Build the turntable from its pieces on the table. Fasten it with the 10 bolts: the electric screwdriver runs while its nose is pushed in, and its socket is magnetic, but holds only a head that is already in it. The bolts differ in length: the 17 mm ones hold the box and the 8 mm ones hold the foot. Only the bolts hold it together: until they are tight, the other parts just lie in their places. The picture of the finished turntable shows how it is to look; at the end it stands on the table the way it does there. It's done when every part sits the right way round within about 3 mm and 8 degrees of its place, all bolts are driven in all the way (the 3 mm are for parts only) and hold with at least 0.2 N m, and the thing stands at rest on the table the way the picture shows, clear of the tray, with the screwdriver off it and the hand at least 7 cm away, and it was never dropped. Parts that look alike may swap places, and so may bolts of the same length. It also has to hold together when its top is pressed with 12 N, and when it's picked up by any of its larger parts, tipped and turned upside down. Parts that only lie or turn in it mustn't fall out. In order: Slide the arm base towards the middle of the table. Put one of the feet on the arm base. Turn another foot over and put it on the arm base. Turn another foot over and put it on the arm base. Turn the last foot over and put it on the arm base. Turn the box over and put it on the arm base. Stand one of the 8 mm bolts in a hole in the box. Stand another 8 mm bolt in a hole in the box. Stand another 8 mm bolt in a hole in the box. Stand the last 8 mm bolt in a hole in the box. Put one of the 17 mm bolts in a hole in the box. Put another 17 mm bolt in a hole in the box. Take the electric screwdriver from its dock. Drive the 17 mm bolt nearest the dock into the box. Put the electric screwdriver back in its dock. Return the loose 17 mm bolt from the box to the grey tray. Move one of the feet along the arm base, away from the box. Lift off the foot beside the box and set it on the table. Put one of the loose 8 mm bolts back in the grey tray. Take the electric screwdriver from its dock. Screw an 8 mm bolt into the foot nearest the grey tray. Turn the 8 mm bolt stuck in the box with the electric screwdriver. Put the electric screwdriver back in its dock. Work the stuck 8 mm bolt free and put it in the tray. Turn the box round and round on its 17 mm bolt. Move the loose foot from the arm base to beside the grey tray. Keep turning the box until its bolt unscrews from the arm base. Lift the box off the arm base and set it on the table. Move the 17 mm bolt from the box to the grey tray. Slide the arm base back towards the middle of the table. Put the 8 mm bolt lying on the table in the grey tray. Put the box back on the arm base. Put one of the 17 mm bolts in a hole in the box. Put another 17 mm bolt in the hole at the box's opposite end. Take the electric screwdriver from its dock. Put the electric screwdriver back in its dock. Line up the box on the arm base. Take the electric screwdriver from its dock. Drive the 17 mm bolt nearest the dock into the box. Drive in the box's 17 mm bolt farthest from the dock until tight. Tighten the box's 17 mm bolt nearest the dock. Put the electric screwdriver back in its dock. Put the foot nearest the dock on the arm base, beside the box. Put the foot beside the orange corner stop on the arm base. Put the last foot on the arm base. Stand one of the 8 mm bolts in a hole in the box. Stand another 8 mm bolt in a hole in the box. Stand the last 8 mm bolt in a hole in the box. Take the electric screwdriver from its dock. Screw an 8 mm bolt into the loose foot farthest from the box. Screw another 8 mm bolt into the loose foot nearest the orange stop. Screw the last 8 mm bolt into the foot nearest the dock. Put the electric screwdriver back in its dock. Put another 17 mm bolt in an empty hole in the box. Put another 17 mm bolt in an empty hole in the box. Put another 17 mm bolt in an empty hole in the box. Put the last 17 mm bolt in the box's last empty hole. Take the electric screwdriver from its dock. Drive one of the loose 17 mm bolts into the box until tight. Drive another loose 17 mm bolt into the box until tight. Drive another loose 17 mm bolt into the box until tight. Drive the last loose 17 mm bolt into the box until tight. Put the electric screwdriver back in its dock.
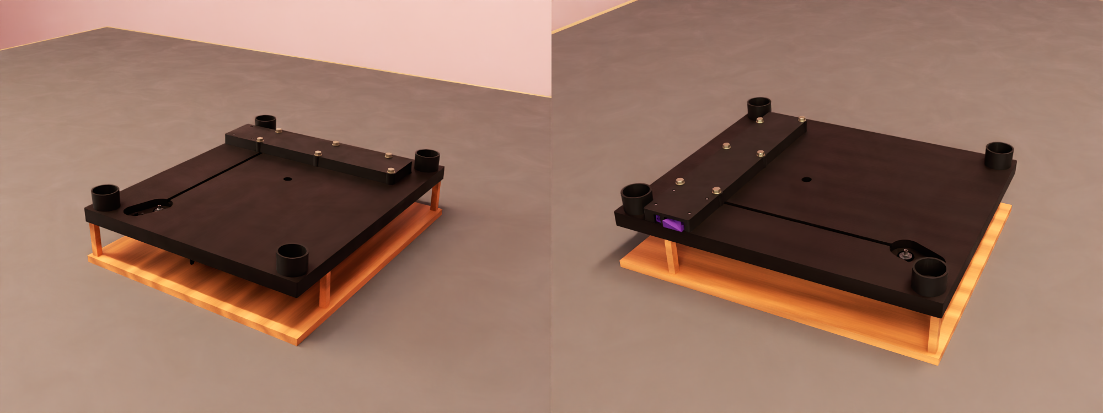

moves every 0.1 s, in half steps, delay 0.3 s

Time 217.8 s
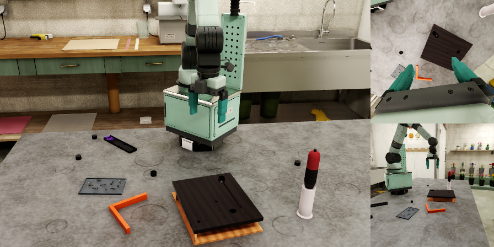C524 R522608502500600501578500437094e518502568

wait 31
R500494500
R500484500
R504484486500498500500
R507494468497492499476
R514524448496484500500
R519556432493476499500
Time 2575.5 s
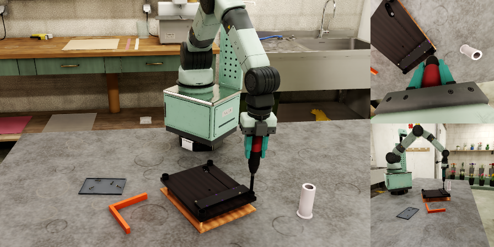C524 R557632483499600502600500506034e531523541

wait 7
R501506502
hold
hold
R500504500
hold
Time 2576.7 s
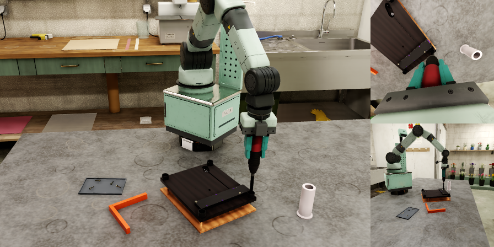C524 R557632483499600502600501506034e531523541

hold
hold
hold
hold
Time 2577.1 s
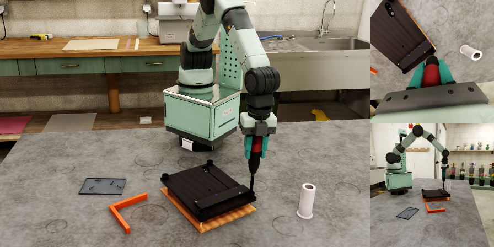C524 R557632483499600502600500506034e531523541

hold
hold
hold
hold
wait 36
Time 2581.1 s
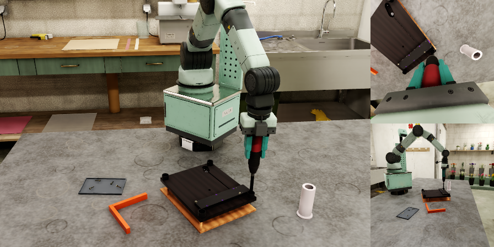C524 R557632483499600502600500506034e531523541

hold
R501506502500498500500
R502506499500496500500
R501500497500494500500
R499480498
R499466498
R500470500
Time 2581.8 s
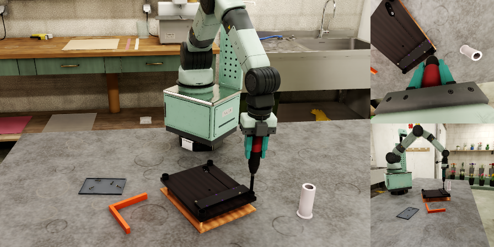C524 R557632483499600503600501508034e531524541

hold
hold
hold
hold
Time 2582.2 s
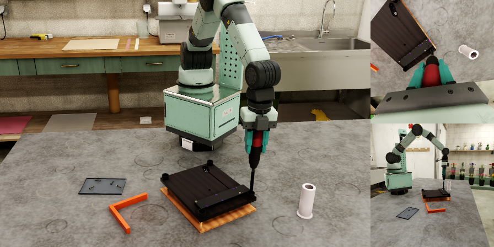C524 R557627483499600502600500509034e530521543

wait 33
R499490498
R499482498
R508470498500502500500
R521460497502504499500
R546458492500508500500
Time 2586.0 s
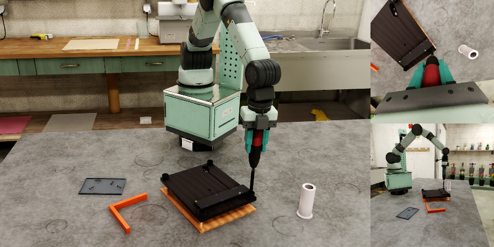C524 R557625483499600502600500509034e530521544

R572464489500514500500
R587472488500518500500
R593472486502522499500
R593474486500524500500
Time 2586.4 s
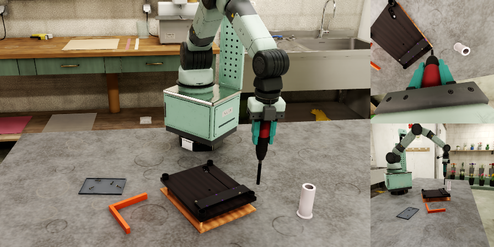C524 R568617481500600503600500501034e534521545

R595476485499524498500
R588480485499520498500
R580482487500516500500
R560496489500510500500
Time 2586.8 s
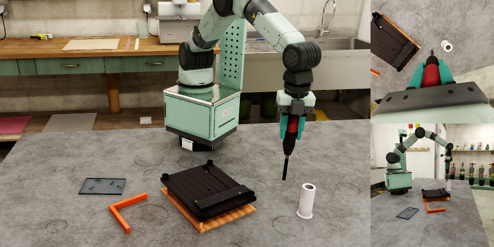C524 R585613479500600503599500487034e545527543

R542510493500506500500
R519514496
R509506500
hold
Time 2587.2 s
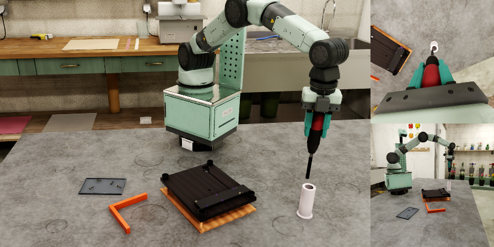C524 R598612476500600503598501478034e553535540

hold
hold
hold
hold
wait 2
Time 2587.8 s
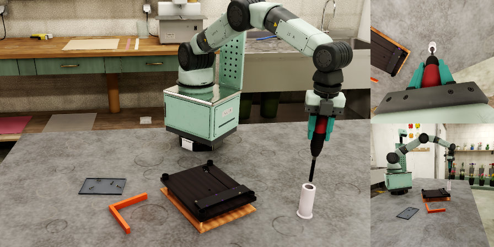C524 R599613476500600503598501478034e554536540

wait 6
R500514500
R498546501
R499574503
R499580503
R501578502
R500570500
R502560499
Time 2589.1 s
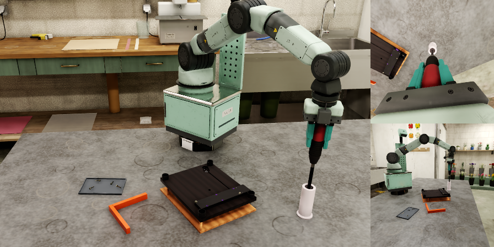C524 R599624477500600503598501478034e555540538

R500550500
R500538500
R500522500
R500508500
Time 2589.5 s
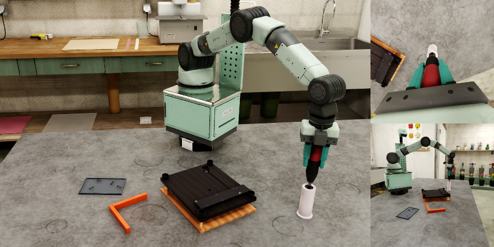C524 R599638477500600503598501478034e556546535

R500502500
hold
hold
hold
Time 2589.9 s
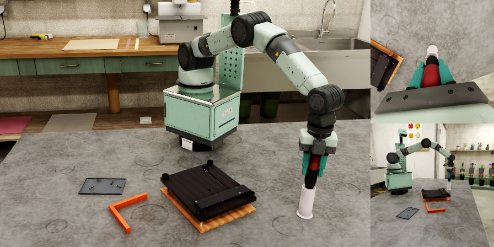C524 R599642477500600503598501478034e557547535

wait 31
R500500500501500497522
hold
R500500500500500500500
hold
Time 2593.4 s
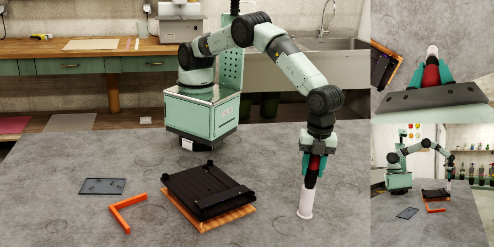C524 R599643477500600503598500478035e557547535

R500500500
R500490500
R500474500
R500446500
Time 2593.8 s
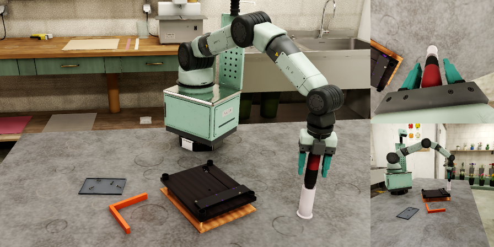C524 R599643477500600503598500478056e557547535

R500424500
R500410500
R498410501
R499430498
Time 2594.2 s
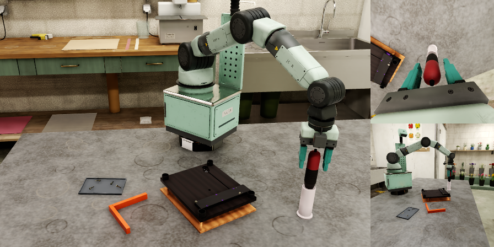C524 R599631477500600503598500478056e555543537

R497458499
R491462496
R475450493500500500484
R448446486
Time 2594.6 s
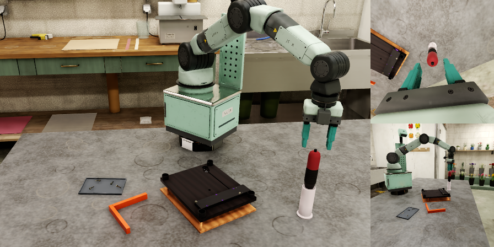C524 R598618477500600503598500478056e554537540

R419454483
R399468479500502500500
R396484478
R393494477
